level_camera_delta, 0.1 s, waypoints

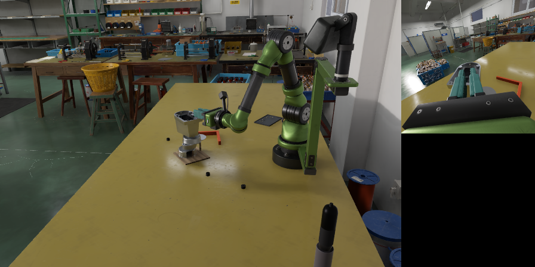R -24 426 1214, -65 6 75, 75 -1 66, 13. Camera 648, -1 39 92, 100 4 0

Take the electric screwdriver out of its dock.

R502496495501500501540
